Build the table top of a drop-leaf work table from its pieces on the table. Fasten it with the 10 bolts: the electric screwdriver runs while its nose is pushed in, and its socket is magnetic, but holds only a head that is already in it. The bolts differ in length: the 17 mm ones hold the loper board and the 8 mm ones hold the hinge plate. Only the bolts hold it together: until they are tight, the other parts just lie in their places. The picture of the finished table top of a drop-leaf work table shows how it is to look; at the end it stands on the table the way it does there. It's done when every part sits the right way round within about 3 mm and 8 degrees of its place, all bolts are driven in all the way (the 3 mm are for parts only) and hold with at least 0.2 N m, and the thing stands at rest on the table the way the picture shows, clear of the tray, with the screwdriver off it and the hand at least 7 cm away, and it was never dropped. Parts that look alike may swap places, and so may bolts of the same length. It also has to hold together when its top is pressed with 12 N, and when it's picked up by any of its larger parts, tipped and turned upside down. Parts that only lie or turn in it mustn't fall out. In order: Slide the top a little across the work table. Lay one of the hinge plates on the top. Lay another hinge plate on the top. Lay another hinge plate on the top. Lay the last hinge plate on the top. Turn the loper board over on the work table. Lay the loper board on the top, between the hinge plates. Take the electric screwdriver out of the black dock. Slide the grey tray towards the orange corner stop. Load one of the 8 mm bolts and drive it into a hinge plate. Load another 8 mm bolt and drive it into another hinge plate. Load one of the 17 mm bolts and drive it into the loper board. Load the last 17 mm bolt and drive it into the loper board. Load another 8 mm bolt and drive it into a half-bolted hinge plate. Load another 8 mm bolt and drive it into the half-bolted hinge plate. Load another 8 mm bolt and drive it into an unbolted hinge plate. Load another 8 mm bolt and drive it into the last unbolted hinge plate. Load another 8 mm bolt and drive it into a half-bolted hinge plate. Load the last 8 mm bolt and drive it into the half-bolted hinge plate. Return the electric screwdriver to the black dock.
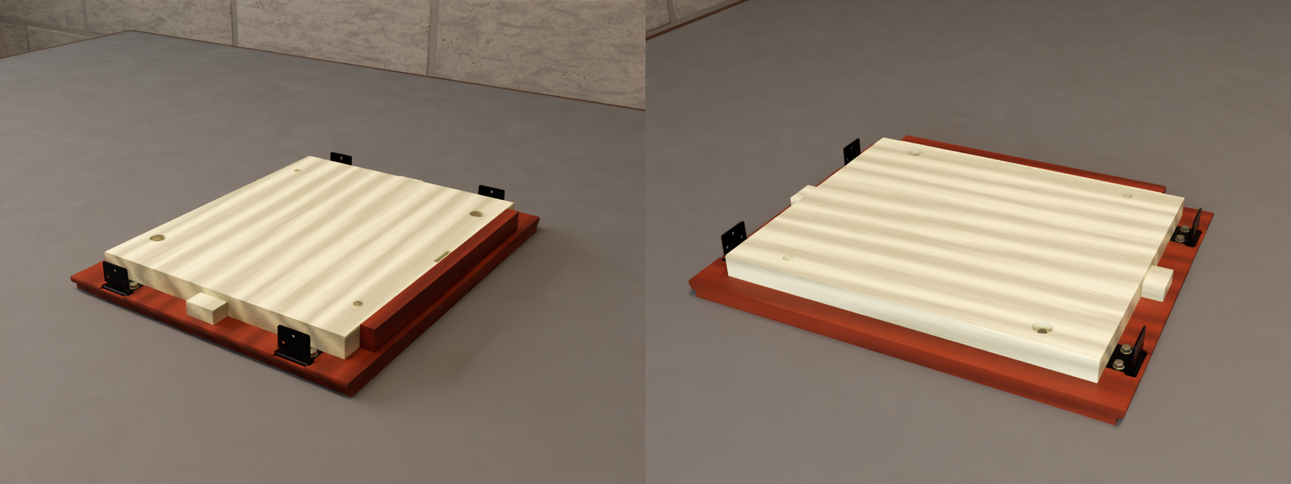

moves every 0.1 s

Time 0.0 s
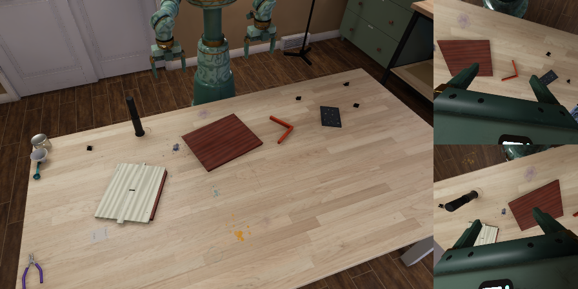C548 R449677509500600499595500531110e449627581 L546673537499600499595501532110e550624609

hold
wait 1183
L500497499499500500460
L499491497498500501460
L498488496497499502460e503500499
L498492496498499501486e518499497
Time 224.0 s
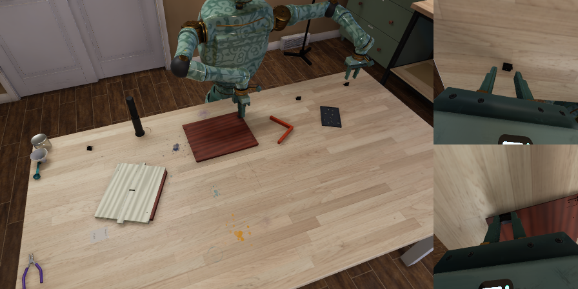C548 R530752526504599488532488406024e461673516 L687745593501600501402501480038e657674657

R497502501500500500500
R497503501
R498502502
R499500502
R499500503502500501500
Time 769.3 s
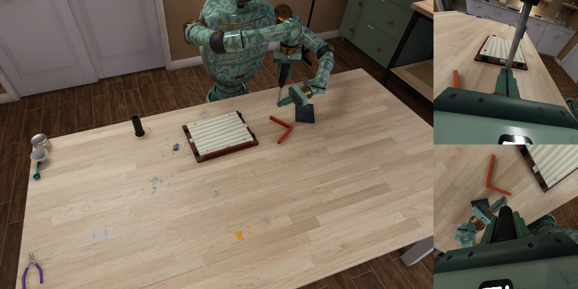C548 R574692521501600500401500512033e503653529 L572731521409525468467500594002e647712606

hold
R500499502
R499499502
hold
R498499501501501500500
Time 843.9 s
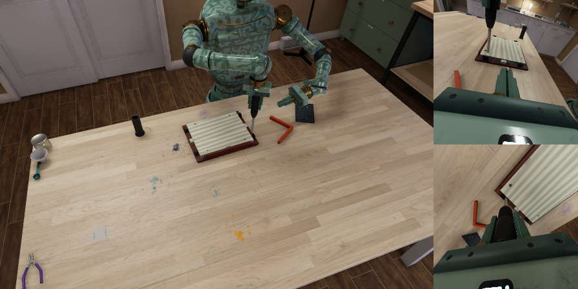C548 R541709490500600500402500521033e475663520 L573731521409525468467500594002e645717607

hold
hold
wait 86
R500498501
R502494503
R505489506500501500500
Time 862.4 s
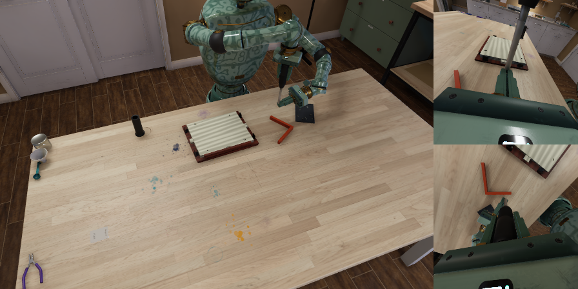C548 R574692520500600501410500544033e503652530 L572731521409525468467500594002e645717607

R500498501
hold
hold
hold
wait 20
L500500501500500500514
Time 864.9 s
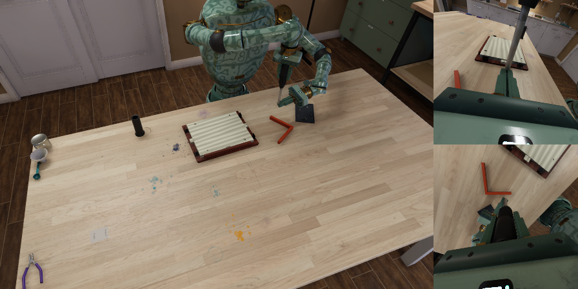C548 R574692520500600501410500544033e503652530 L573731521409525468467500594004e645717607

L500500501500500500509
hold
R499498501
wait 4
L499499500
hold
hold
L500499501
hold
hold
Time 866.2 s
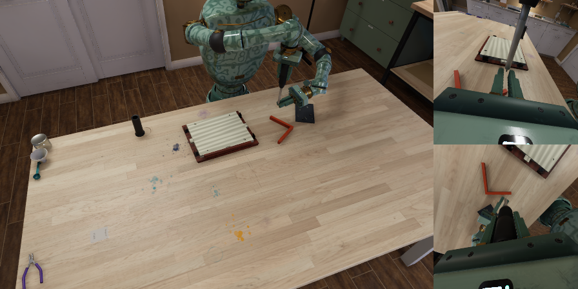C548 R574692520501600501410500544033e503652530 L573731521409525468467500594011e645717607

hold
hold
hold
hold
hold
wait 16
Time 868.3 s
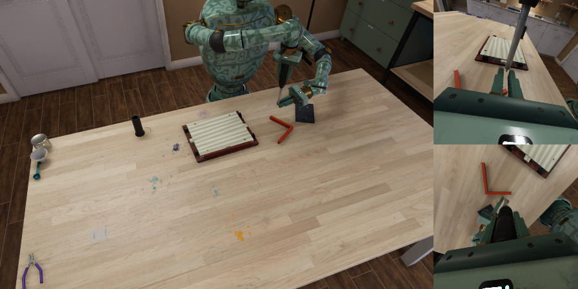C548 R574692520501600501410500544033e503652530 L573731521409525468467500594011e645717607

hold
hold
hold
hold
hold
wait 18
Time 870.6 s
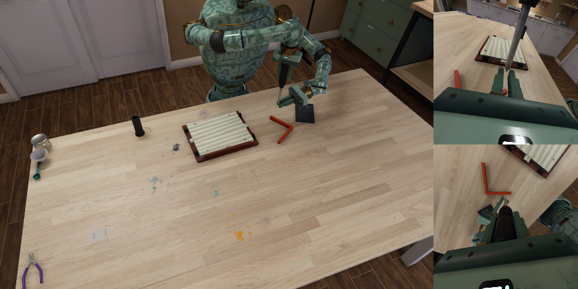C548 R574692520501600501410500544033e503652530 L573731521409525468467500594011e645717607

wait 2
R500498501 L500499501
R500495501 L504498502
R499491501 L508497504
R499487501 L511496505
R497484501499499500500 L511496505498501499500
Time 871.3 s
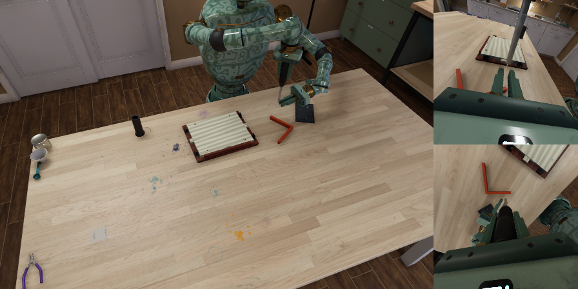C548 R574689520501600501410500544033e503650530 L576730522409525468467500594011e646716609

R489485501499496500500 L508498504495503497500
R478488502500492500500e479497492 L504500504490506495500
R465493503501487500500 L503501504482510492500e497502498
R457500504500485500500 L505502505476513489500
R454507506500487500500 L506500507473514487500
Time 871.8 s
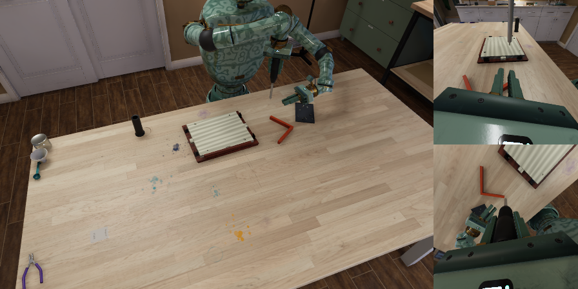C548 R560685521501600500404501528033e490648526 L579730524408529474481527594011e646716609

R454517506501492501500 L505503508473515487500
R456523504501496501500 L506503507473516488500
R456527504 L506503507472517488500
R457528504e458526494 L506502507472518488500
R462527504 L506502507473518489500
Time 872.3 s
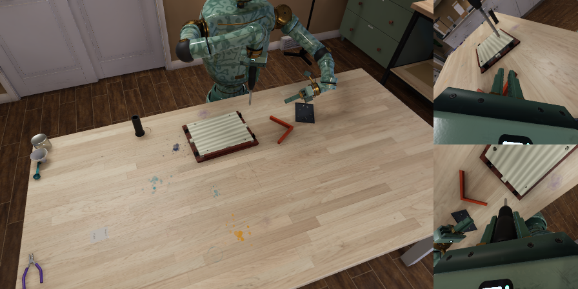C548 R537697523501600500402501521033e466658521 L583733528409539484518571568011e645716607

R470528503 L507503507473519490500
R480525502 L507504507473519490500
R490518502 L507502506473519490500
R497510502 L507502507474520490500
R500504501 L507503507474521491500
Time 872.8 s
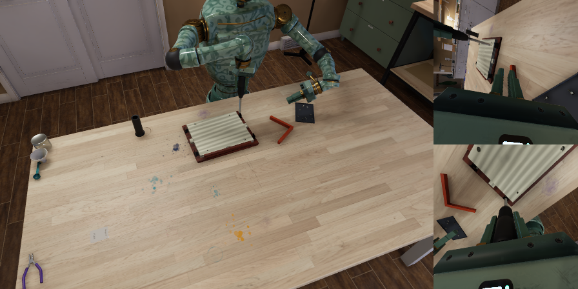C548 R528709524500600500402500521033e456667520 L587735531413550493548586514011e643716605

L507503506475521492500
L507503506475522492500
L507502507475522492500
L507503507475522492500
L507504507476523492500e497505497
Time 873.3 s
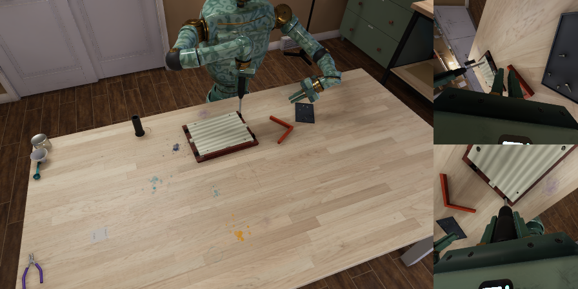C548 R528710524500600500402500521033e456667520 L591737534421561501554571455011e642717604

L507503506477524492500
L507503506477525493500
L508503506478525493500
L508504507479526493500
L508503506479527493500
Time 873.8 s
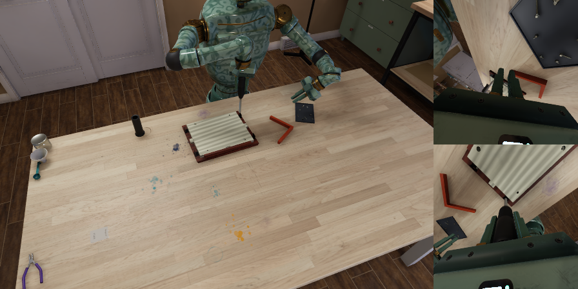C548 R528710524500600500402500521033e456667520 L595738536431572507529536411011e641718602

L508503506479527493500
L508503506480527494500e495505499
L507503506481527494500
L508503506482527493500e501499500
L508503506483528493500e505494501
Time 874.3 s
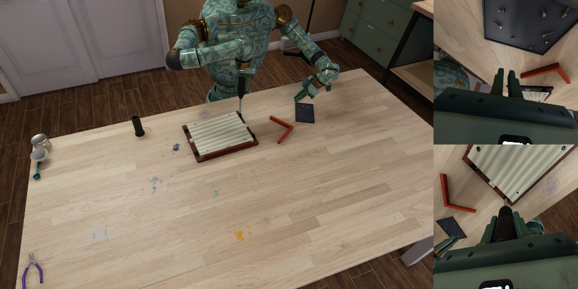C548 R528710524500600500402500521033e456667520 L599740539445583510481499402011e640719602

L509503506484529494500e507493502
L509503506484530494500e507492503
L508503506485530494500e507493503
L509502506485531493500e506493503
L509503506486531493500
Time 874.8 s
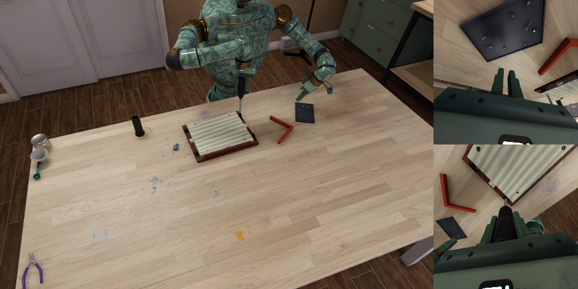C548 R528710524500600500402500521033e456667520 L604742542461592510431479431011e643716604

L509502505487531493500e505496503
L508503505489531493500e507493503
L509503505490532493500
L509503506490532492500e504496504
L509502506491532492500e506495505
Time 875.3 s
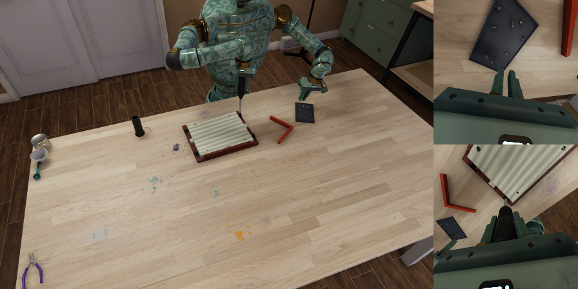C548 R528710524500600500402500521033e456667520 L608744545480598507403481486011e646714606

L509502505492532492500e506494504
L509502504493532492500
L509502505494532492500e504497504
L508502505496529492500
L506501503497521494500e503496504
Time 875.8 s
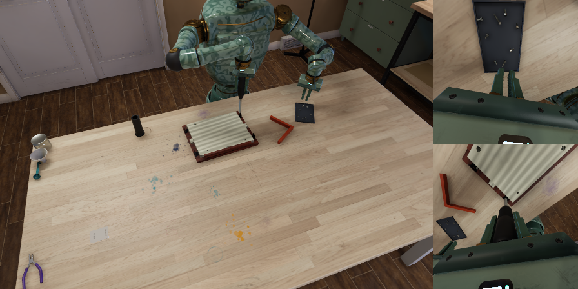C548 R528710524500600500402500521033e456667520 L613745548498600502410497544011e648712608

L503501502498513496500
hold
L500500501500501500500
hold
hold
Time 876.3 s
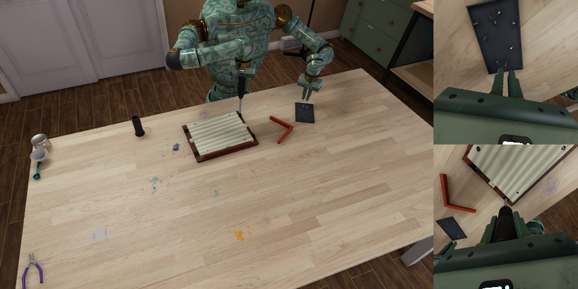C548 R528710524500600500402500521033e456667520 L614746548501600501416500554011e648711609

hold
hold
hold
hold
hold
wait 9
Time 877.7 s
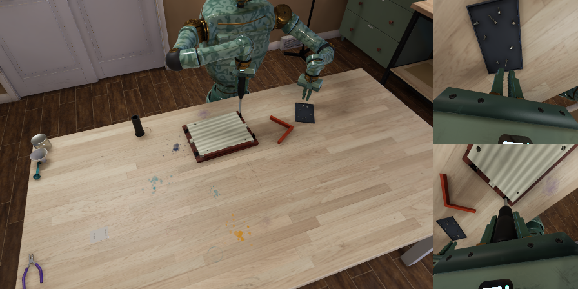C548 R528710524500600500402500521033e456667520 L614746548501600501416500554011e648711609

hold
hold
hold
hold
hold
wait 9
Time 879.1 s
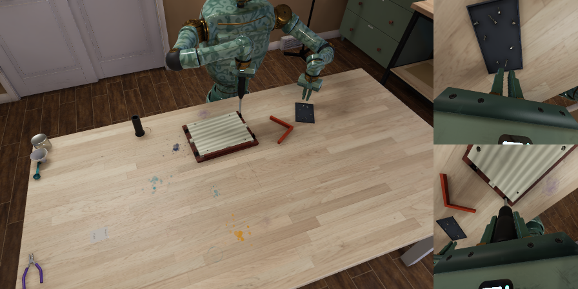C548 R528710524500600500402500521033e456667520 L614746548501600501416500554011e648711609

hold
hold
hold
hold
hold
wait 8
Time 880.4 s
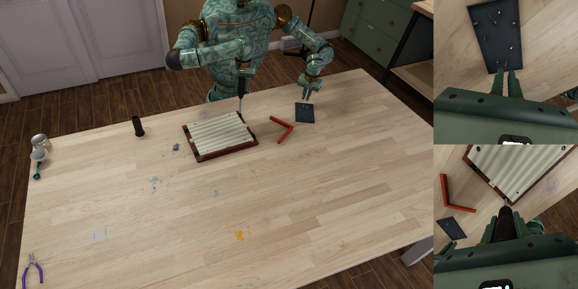C548 R528710524500600500402500521033e456667520 L614746548501600501416500554011e648711609

hold
hold
hold
hold
hold
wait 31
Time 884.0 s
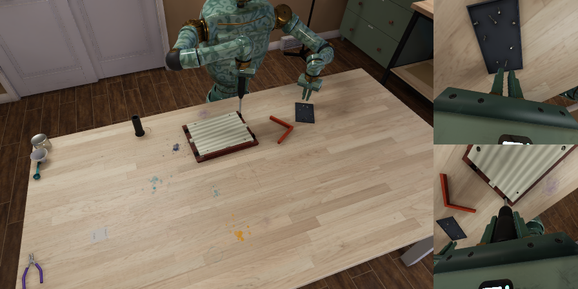C548 R528710524500600500402500521033e456667520 L614746548501600501416500554011e648711609

hold
hold
hold
hold
hold
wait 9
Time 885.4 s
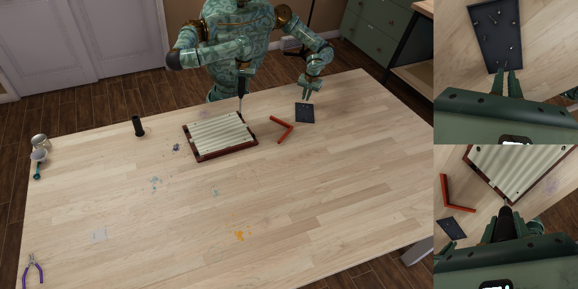C548 R528710524500600500402500521033e456667520 L614746548501600501416500554011e648711609

hold
hold
hold
hold
hold
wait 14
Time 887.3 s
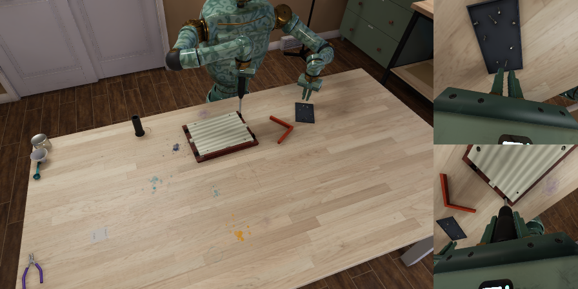C548 R528710524500600500402500521033e456667520 L614746548501600501416500554011e648711609

hold
hold
hold
hold
hold
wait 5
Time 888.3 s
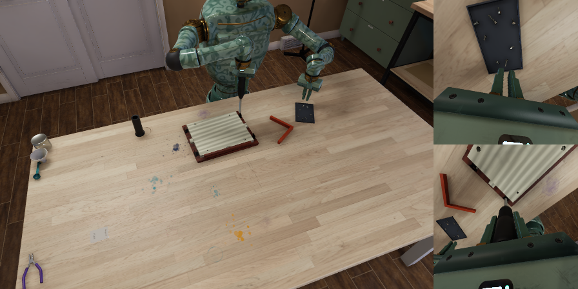C548 R528710524500600500402500521033e456667520 L614746548501600501416500554011e648711609

hold
hold
hold
hold
hold
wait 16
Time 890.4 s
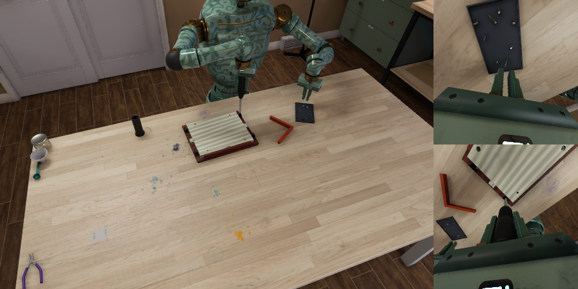C548 R528710524500600500402500521033e456667520 L614746548501600501416500554011e648711609

hold
hold
hold
hold
hold
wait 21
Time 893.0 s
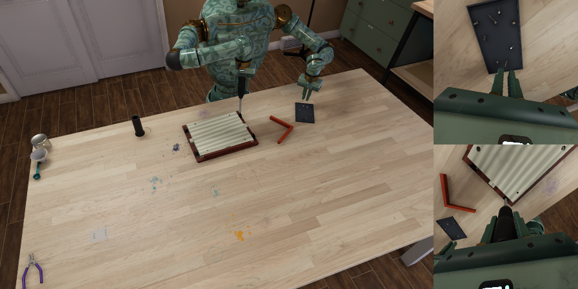C548 R528710524500600500402500521033e456667520 L614746548501600501416500554011e648711609

hold
hold
hold
hold
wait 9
R500500501 L500502501500500500503
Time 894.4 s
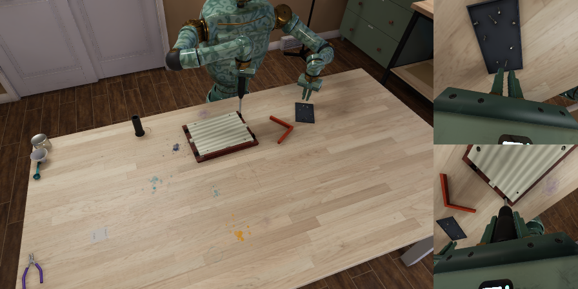C548 R528710524500600500402500521033e456667520 L614746548501600501416500554011e648711609

R500502501 L500506501
R500506500 L500511501500500500495
R500510500 L500516501
R499511500 L500517501
R499508500 L500514501
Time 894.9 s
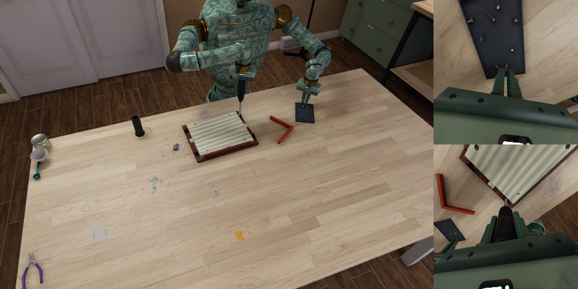C548 R528715523500600500402500521033e456670520 L614753549501600501416500554008e646716611

R500505500 L500511501
R501503501 L499507501
R500502501 L499505500
L500503500
hold
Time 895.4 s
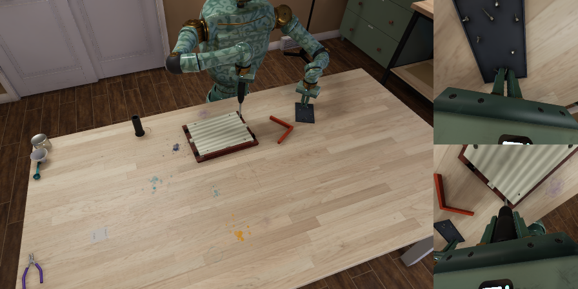C548 R528716523500600500402500521033e456671520 L614757548501600501416500554008e644719612

R500499501
L500499501499500500503
L500499501500500500503
L500500500500500500500
L499500499500500500496
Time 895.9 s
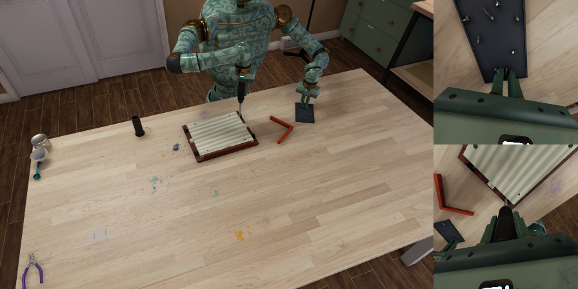C548 R528717523500600500402500521033e456671520 L614757548501600500416500554004e644719612

R500499501 L498500499
L498499498
R499499501
L500500500
R500500500 L500501501
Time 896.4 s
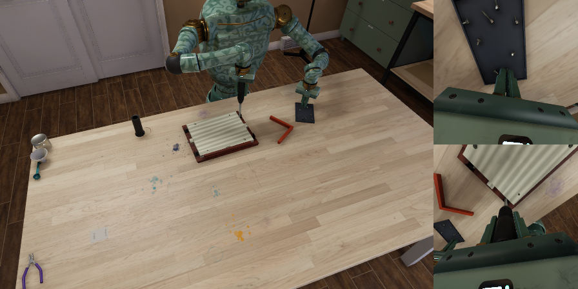C548 R528717523500600500402500521033e456671520 L614757548501600501416500554004e644719611

L500501501
R500500501
hold
hold
R500499500 L500500501500500500495
hold
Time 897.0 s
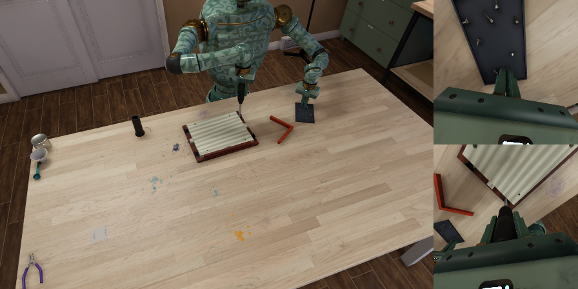C548 R528717523500600500402500521033e456672520 L614757548501600500416500554004e644720611

hold
hold
hold
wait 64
R499500501
R499502501
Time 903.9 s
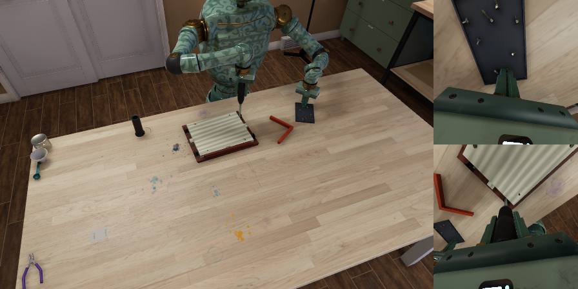C548 R528717523501600500402501521033e456672520 L614757548501600500416500554002e644720611

R499504500
hold
R500503500
hold
R500502501
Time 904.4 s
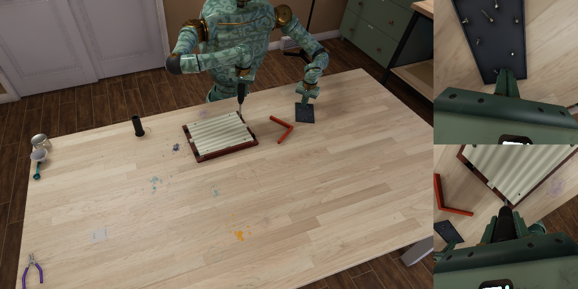C548 R528718523501600501402500521033e456672520 L614757548501600500416500554002e644720611

R499503501
hold
R499503499
hold
R500502500
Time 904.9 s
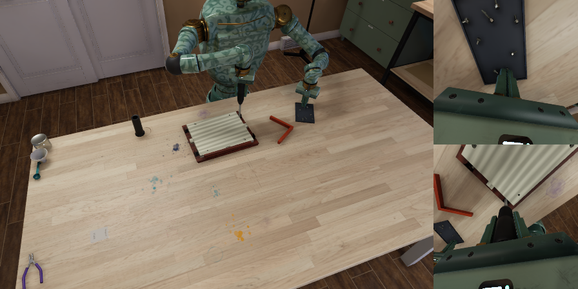C548 R528718523500600500402500521033e456672520 L614757548501600500416500554002e644720611

hold
hold
hold
hold
Re498498500
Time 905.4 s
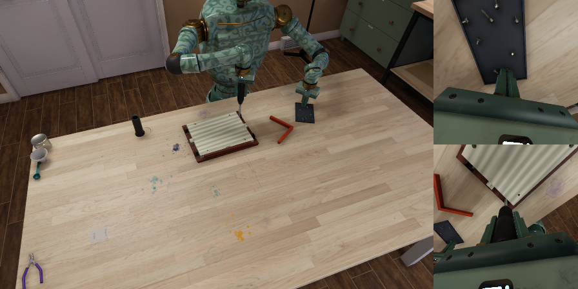C548 R528718523500600500402500521033e456672520 L614757548501600500416500554002e644720611

R500503500
hold
R500503500
hold
hold
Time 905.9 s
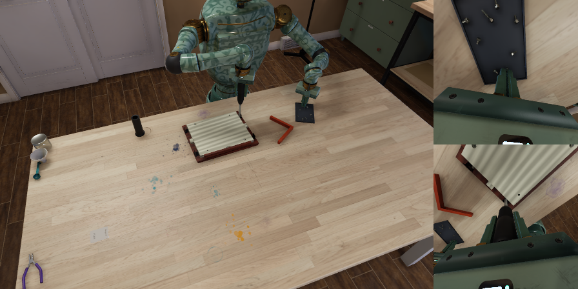C548 R528718523500600500402500521033e456671520 L614757548501600500416500554002e644720611

hold
hold
hold
hold
L499497500
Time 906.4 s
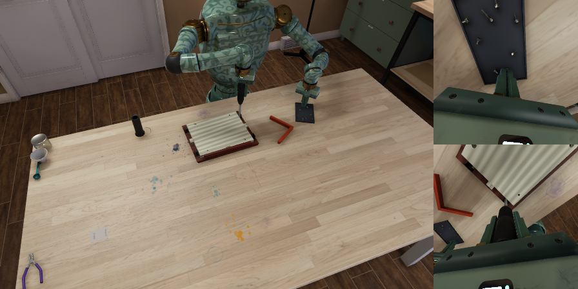C548 R528718523500600500402500521033e456671520 L614757548501600501416500554002e644720611

L499494500
L498489498499498498500
L496484496497495495500
L491484493493491490500
L486486489490486486500
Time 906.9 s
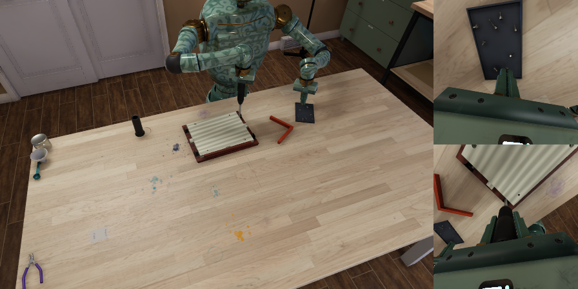C548 R528718523500600500402500521033e456671520 L611751546512599494412513545002e646715608

R500504500 L481488486485483484500
R500503500 L478488485482483484500e493483471
L477488485478484486500e493477469
R500503500 L478488484475485488500e491478469
L477489484473487491500e487484471
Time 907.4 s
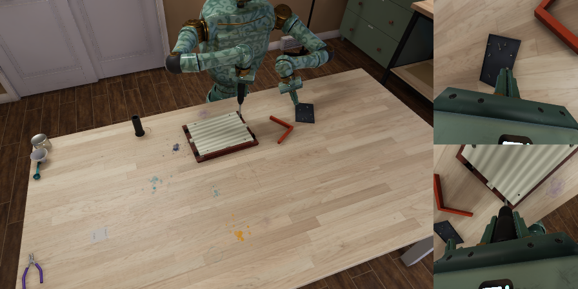C548 R528718523500600500402500521033e456671520 L600745537542584466412547505002e642706592

L477488484472490494500e482497477
L476488484470493497500
L475488484469494499500
L476488485468497502500
L476488485468499504500
